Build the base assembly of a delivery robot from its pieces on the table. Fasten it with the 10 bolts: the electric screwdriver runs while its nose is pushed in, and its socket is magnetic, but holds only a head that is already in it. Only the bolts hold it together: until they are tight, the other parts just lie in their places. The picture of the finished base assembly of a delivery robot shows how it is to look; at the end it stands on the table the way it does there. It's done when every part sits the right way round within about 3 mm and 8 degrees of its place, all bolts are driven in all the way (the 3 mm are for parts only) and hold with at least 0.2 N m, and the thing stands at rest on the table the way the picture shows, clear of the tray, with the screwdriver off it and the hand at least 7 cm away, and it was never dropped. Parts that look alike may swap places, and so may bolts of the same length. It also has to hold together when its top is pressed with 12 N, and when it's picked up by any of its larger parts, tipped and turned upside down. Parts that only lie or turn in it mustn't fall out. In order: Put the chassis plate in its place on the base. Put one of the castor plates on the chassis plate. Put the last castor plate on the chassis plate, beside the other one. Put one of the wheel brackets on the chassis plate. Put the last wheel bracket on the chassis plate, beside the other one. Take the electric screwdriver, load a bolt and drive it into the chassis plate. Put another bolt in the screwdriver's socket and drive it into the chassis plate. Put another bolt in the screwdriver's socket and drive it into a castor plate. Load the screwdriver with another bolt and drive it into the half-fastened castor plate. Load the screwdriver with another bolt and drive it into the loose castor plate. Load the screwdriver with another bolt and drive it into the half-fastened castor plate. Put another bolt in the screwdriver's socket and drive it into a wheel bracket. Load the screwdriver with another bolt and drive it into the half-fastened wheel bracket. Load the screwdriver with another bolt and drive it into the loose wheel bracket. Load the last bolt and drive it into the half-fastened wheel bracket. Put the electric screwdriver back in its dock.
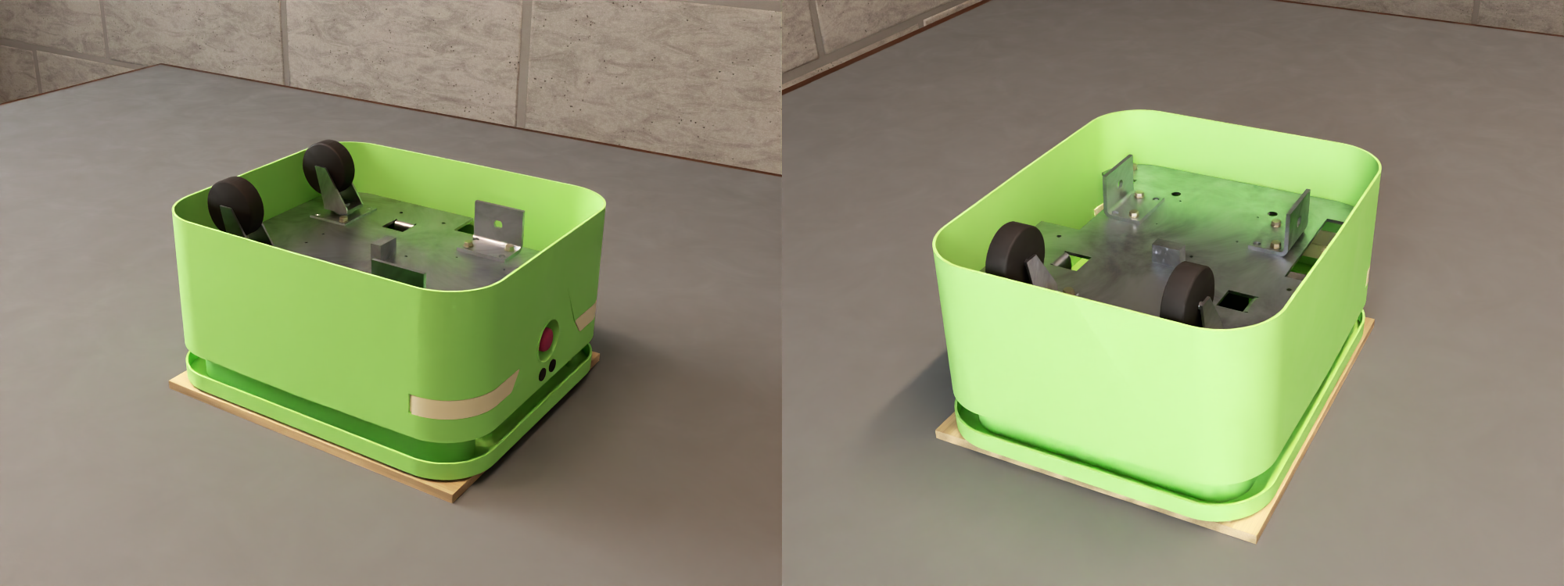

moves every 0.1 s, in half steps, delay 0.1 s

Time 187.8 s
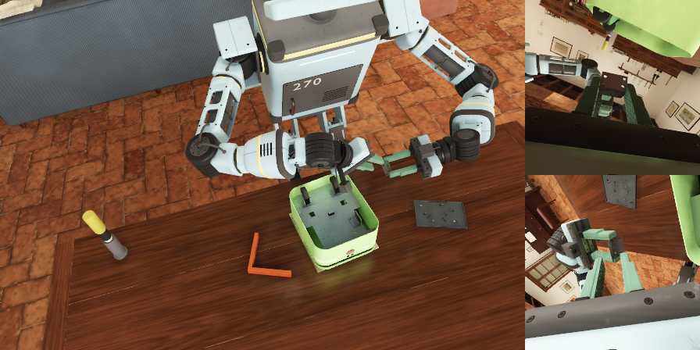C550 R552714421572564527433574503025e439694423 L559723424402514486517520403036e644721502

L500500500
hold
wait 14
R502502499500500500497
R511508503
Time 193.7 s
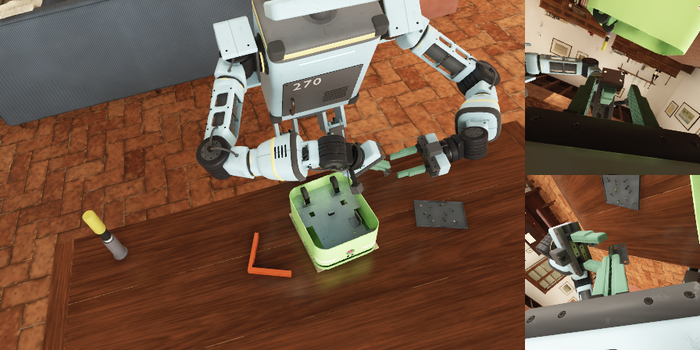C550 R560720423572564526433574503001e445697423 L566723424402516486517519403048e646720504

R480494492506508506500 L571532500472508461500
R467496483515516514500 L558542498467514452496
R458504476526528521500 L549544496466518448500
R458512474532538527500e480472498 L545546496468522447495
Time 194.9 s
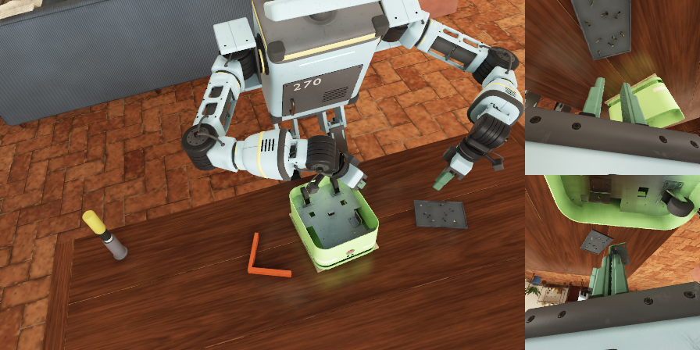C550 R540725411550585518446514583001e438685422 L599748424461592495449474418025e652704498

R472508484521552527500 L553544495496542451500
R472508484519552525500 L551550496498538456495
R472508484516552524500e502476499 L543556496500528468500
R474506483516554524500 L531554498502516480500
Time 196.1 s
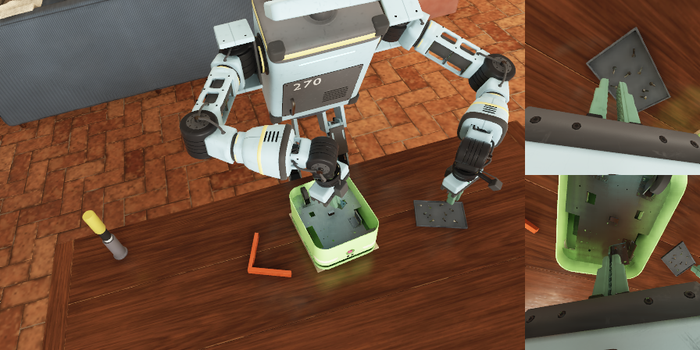C550 R521730400513599505567487573001e440673421 L614767423500600500418500443014e648706492

R461514477500558519500
R463526476499552515500
R466550480497538511500
R474564485498522507500e496522499
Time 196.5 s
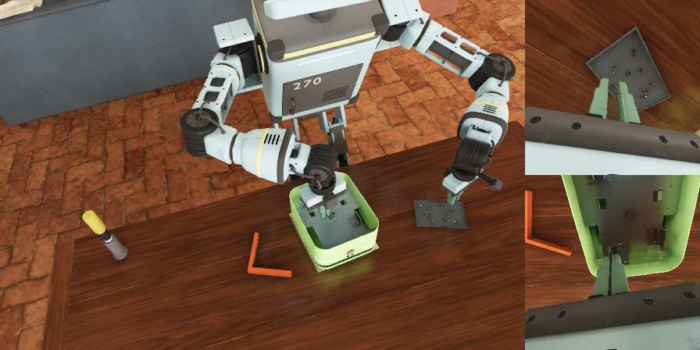C550 R512735395501600501592498540001e440671421 L614768423500600500418500443014e647705492

R487564492
R497556497
R501544502500500500500
R500530500
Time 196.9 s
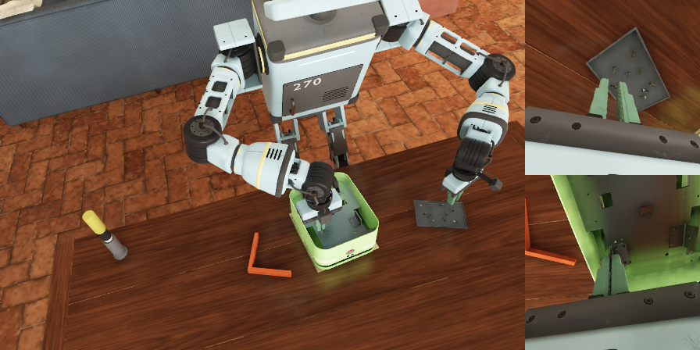C550 R510748393499600501594500534001e440677421 L614767423500600500418500443014e648706492

R500514500
hold
hold
hold
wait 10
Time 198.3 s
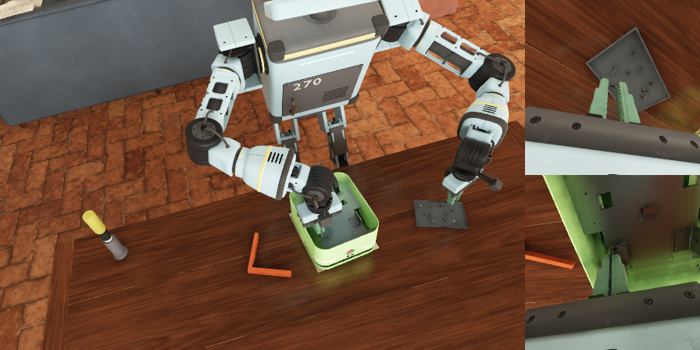C550 R510751393499600500594500534001e440679421 L614767423500600500418500443014e648706492

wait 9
R500502500
R500506500
R500508500497500499500
R500508500
R500508500
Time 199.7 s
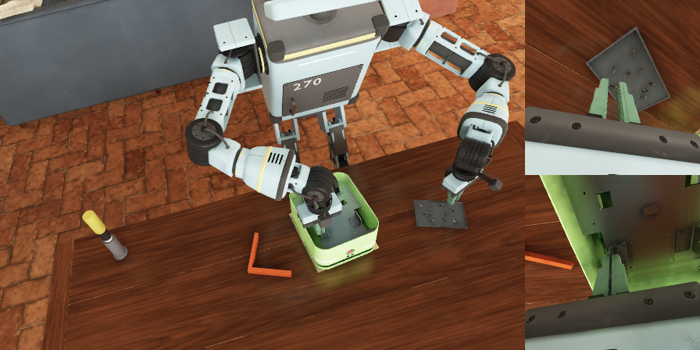C550 R510752393500600499594500534001e440679421 L614767423500600500418500443014e648706492

R500508500
R500506500
R499506498
hold
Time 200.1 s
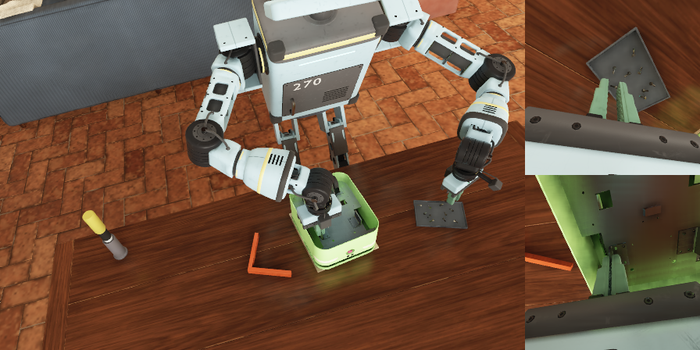C550 R510754393500600499594500534001e440680421 L614767423500600500418500443014e648706492

R500504500
hold
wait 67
R500506500500500500514
R500506500500500500511
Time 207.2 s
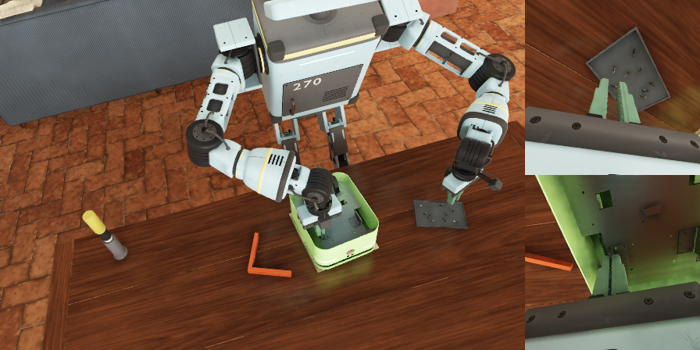C550 R510754393500600500594500534002e440680421 L614767423500600500418500443014e648706492

hold
hold
R500494500
R500478500
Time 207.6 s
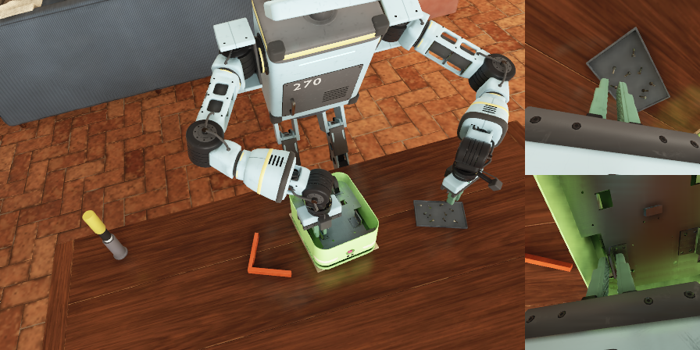C550 R510754393500600500594500534012e440681421 L614767423500600500418500443014e648706492

R500458500e497472499
R498434501
R490418501
R463420502
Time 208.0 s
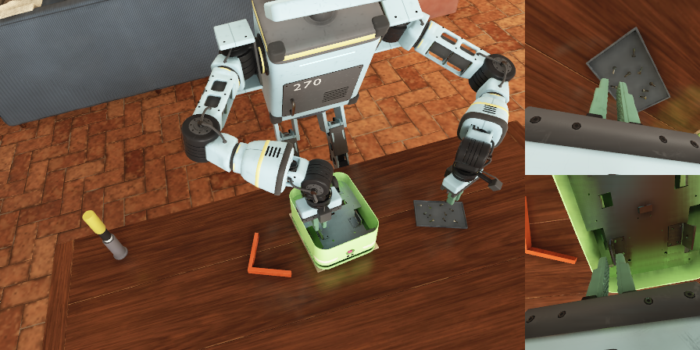C550 R510743393500600499594500534012e439676421 L614767423500600500418500443014e648706492

R434436505501496502500
R411458506e424476531
R401476507500494500500
R394484505500494500500
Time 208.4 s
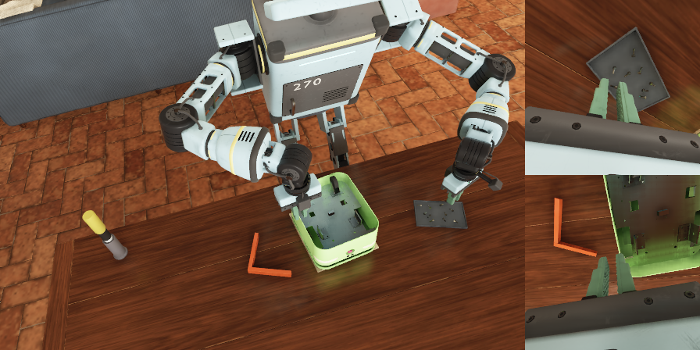C550 R494731394500600499593501536012e427669426 L614767423500600500418500443014e648706492

R394488505501494502500
R396486504500492500500e426496551
R397486506502492499504
R397486506503492501500
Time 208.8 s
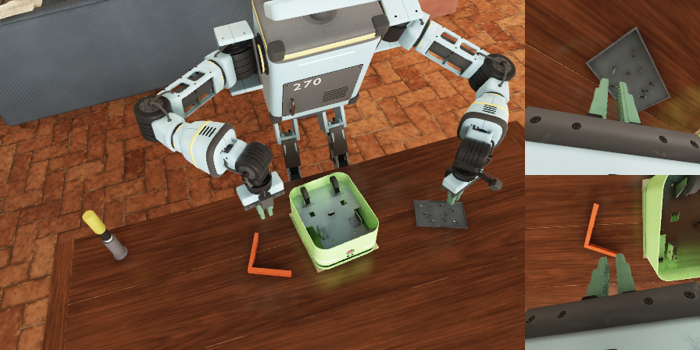C550 R471727395500600499591500542013e408669436 L614767423500600500418500443014e648706492

R397486506501492502505
R397488506501492502500
R397488508500490500506
R397488506500490500500
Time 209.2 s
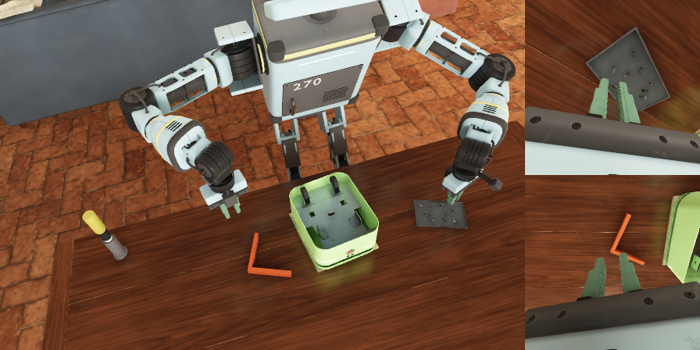C550 R448725396500600500588500547027e395670449 L614767423500600500418500443014e648706492

R397488506501492502505
R395488507501490502500
R397488506500490500506
R397488506500492500500
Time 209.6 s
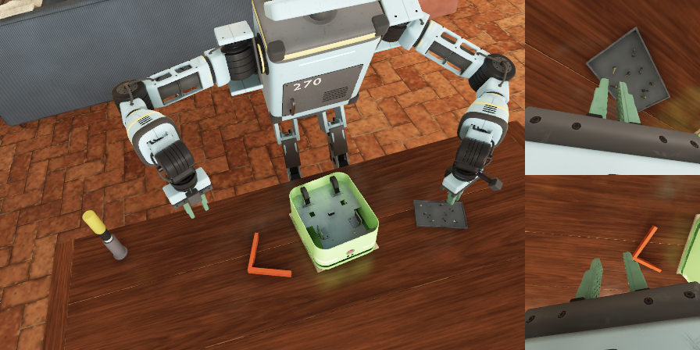C550 R425722397500600499584500554038e386673461 L614767423500600500418500443014e648706492

R394486505501492502505
R396486504501490502500
R397486506501490502506
R397486506499492503500
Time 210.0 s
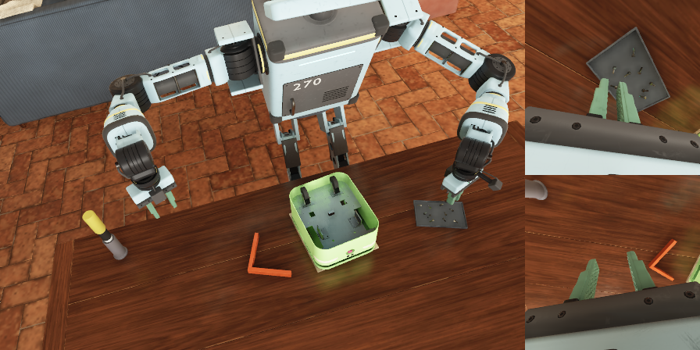C550 R402719398500600500580500560049e381674470 L614767423500600500418500443014e648706492

R397488506498492501505
R397488506500492500500
R397488506501492502508
R397488506501494502500
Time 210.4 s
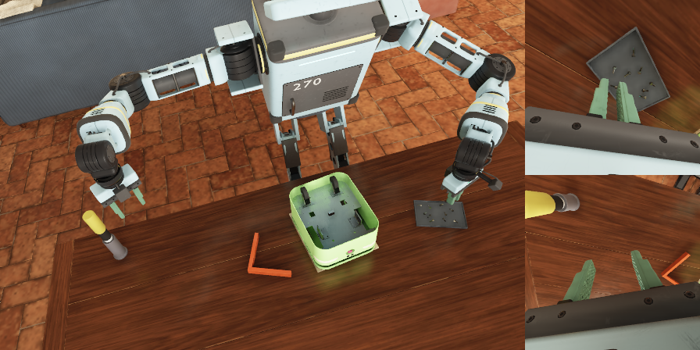C550 R379716399500600499576500565061e379675475 L614767423500600500418500443014e648706492

R397488508501494502500
R399488506
R403490504501496502500
R419504503e512486473
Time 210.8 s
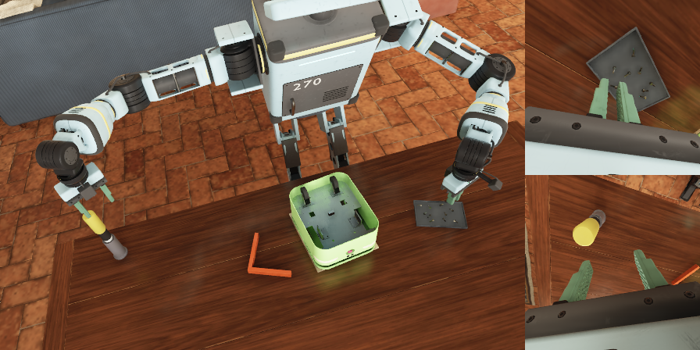C550 R356713400500600500574500568063e380674473 L614767423500600500418500443014e648706492

R440518503499498503500
R465528501
R487532500
R497518499
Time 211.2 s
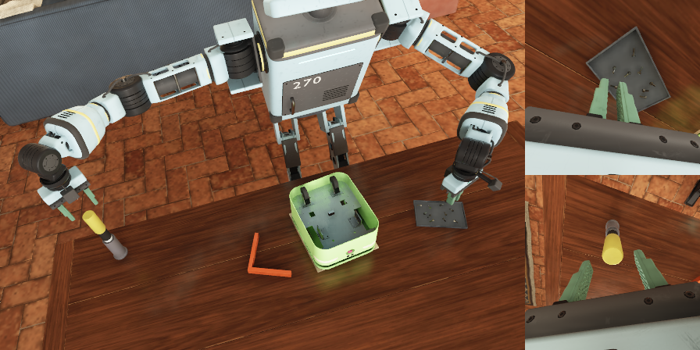C550 R345718401500600500573501569063e382672468 L614768423500600500418500443014e647705492

hold
hold
hold
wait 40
R500502500500500500491 L500500500500500500496
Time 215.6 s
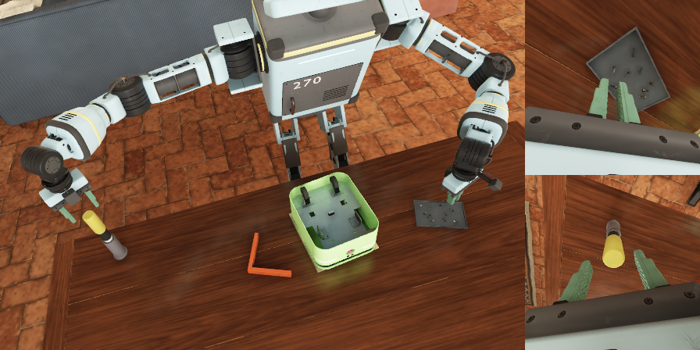C550 R345719401499600499573501569063e382673468 L614767423500600500418500443014e647705492

R502512499 L500512500
R503526497502500499500 L498526501500498500500
R503534497 L498536501500496500500
R503536497 L499538498
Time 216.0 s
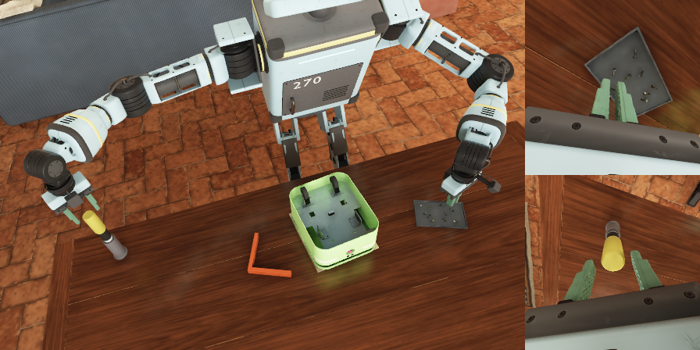C550 R345723400499600500573500569054e382673468 L614771423500600500419500442010e647706492

R502536499 L499532498
R500534500 L500524500
R500534500 L500518500
R498534501 L500510500500500500490
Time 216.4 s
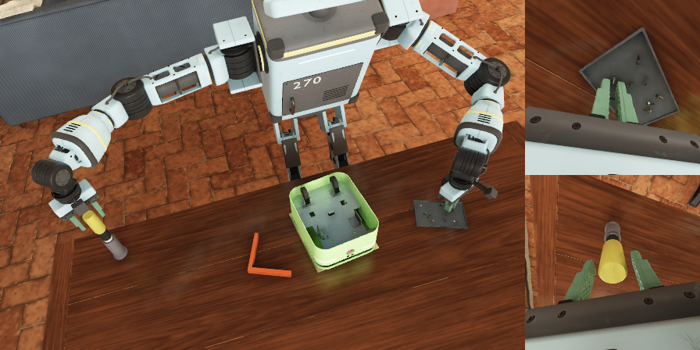C550 R346731400499600500573500569054e382675468 L614778422500600500419500441010e645709492

R499534498
R499532498500500500497 L500500500
R500530500
R501530502
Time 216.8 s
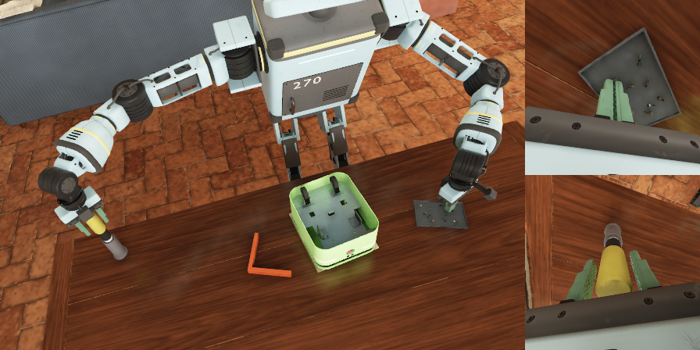C550 R345738400499600500573500569051e383677467 L613778422500600500419500441002e645709492

R501522502
R500510500
hold
hold
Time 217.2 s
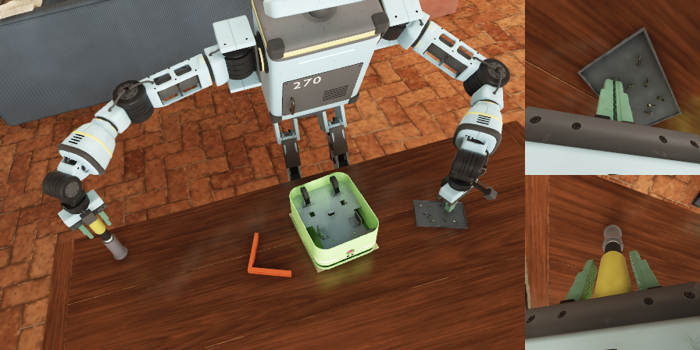C550 R345742400499600500573500569051e383678467 L613778422500600500419500441002e645709492

R500500500500498500460
R500500500500500500460
R500500500500500500460
R499500498498500501490
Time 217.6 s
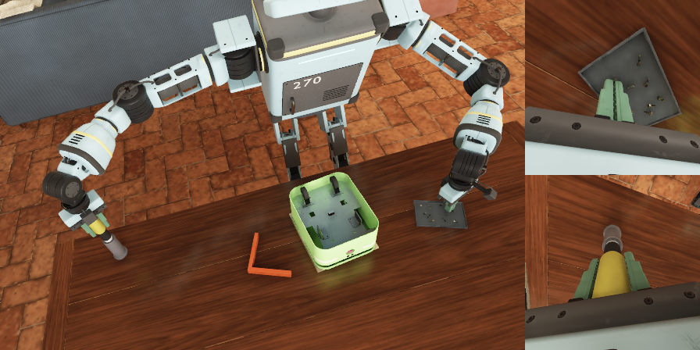C550 R346742400499600501573500569036e383678467 L614778422500600500419500441002e645709492

R499500498498500501490
R499500498500500500490
hold
hold
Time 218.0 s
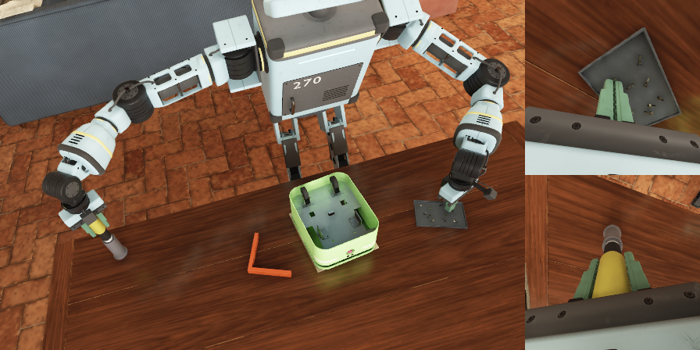C550 R346742400500600501572500569036e383678467 L614778422500600500419500441002e645709492

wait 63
R500496500 L500498500
R500480500 L500482500
R500456500 L497464499501496502500
R499430503 L488456496502480506500
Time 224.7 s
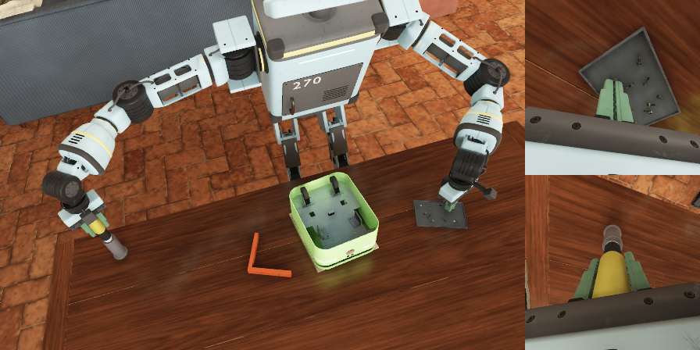C550 R346740400499600500572500569036e382677467 L613777422500600500419500441002e645709492

R499412503 L477456493503462510500
R500402500 L472466490504448511500
R506398498 L472478490506440513500
R525404498499500498500 L472486490508438512500
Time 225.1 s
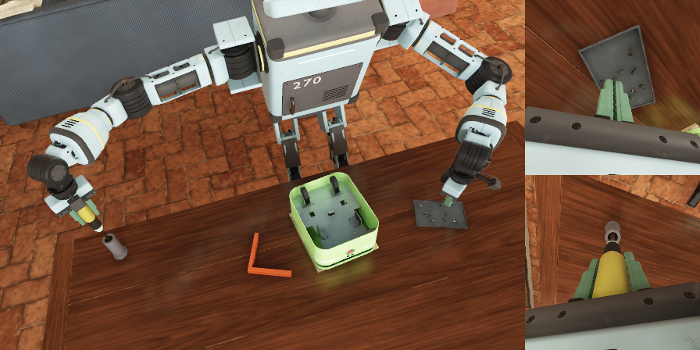C550 R345723400500600500572500569036e382674468 L609768421493600501437497422002e645707490

R548416499499500496500 L474488492510440511500
R573444499501500496500 L475490494511440513500e494504494
R594472499501500496500 L477490493511438513500
R605490499502500493500 L477492493513438513500
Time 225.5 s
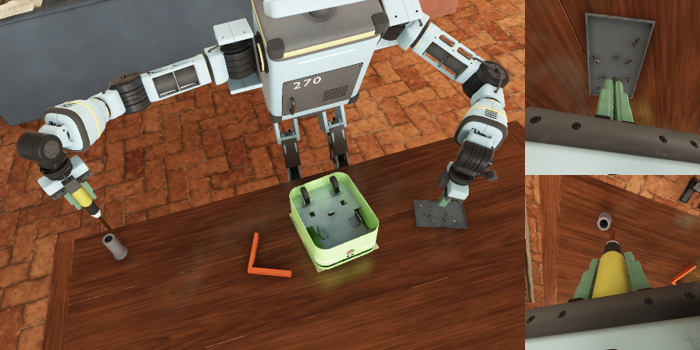C550 R355705400501600500572499569036e382671469 L603765419483598502480499402002e643709489

R609498498501500491500 L477492493514440512500
R609504498501500491500 L479492492516440511500
R607504499501500491500 L480492492518440511500
R605502499501500491500 L480492492520442510500
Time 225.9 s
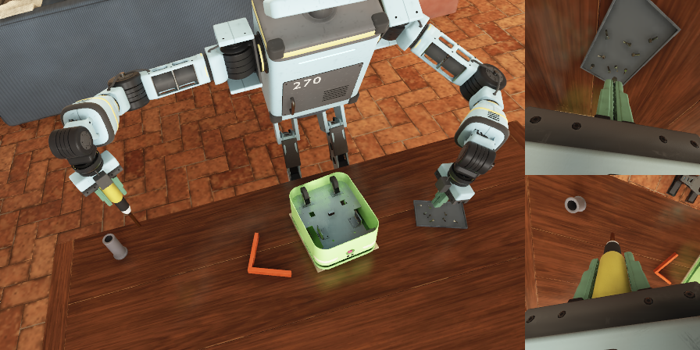C550 R378704400506600500572496569036e380673473 L598763417472596502526510404002e641711488

R608500501499500490500 L479492492520442510500
R609500500501500489500 L481492494523440512500
R609500500501500489500 L481492494523442512500e495502497
R609500500501500489500 L479492494525442511500
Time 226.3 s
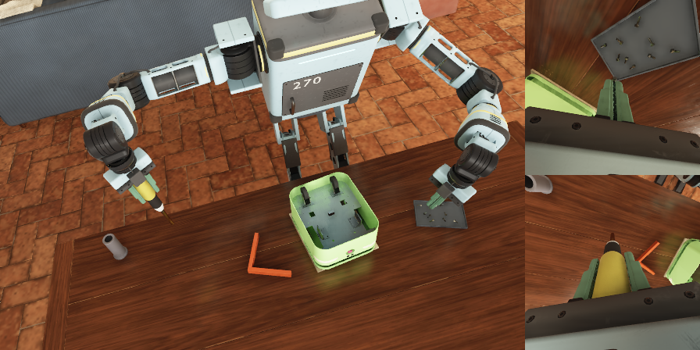C550 R401705401512599500572491569036e380673473 L594761415463593503563527428002e639713487

R609500500501500489500e510490478 L481492494527442510500
R609500500500500487500 L481494494527444510500e492508496
R609500500500500487500e515492468 L480492492527444510500
R610504502503498489500 L480498496531444511500e494516496
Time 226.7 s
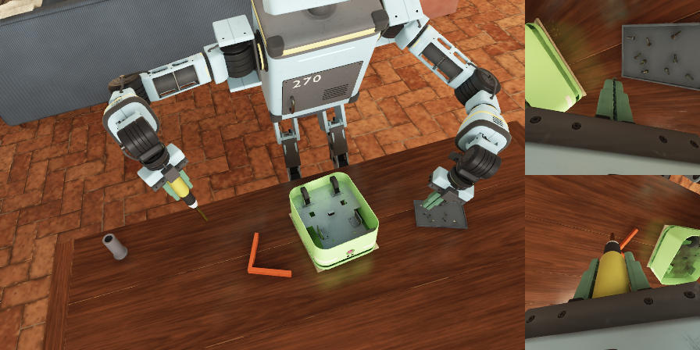C550 R424704401519598500571486569036e382672468 L590759413454589502584544467002e637713486

R611494499500500487500e519488462 L482484489528446510500
R609508500503500489500 L480502498533448510500e495516497
R608494496498500488500e526486458 L482484489531446511500
R608506501501500489500 L480500496535446512500e493514498
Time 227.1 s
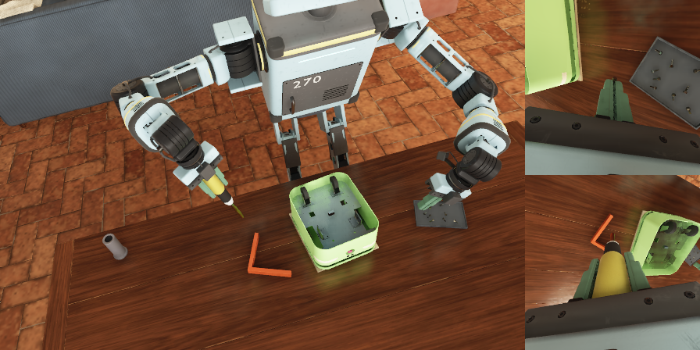C550 R448705401527596501570480569036e387671460 L586757411446584501583553514002e636715485

R609494498500500487500e533488453 L480488492535448510500
R608502501503500489500 L478498497537450511500
R606492497499500490500 L480486490535450510500
R607500499499500490500 L479494494539450510500
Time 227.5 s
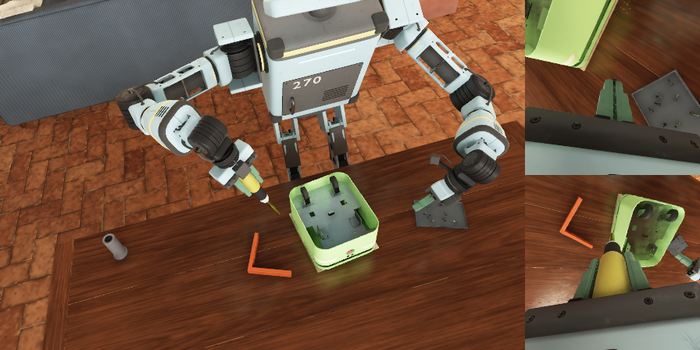C550 R472705402534594502568474568036e395669449 L581755410439579500564550559002e634717484

R609498500499500490500e553494449 L477492493540450512500
R608498501501500491500 L476490491540452512500
R607498499501500491500 L475488489539452510500
R605500499499500492500e565496454 L473490488541454510500
